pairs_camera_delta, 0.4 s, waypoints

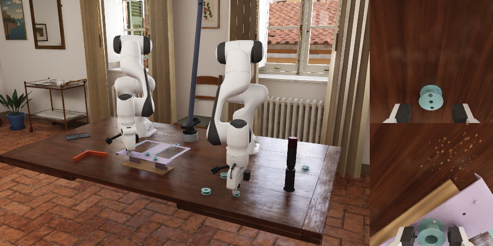R -284 142 1691, 1 96 27, -32 -25 91, 36. L 215 270 1396, 1 96 27, 37 -26 89, 44. Camera 669, -1 -96 -27

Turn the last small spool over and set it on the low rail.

R: position x=+0 y=+0 z=+0 | L: position x=+1 y=+3 z=+0 rotation rx=+0.1 ry=+24.7 rz=+6.8
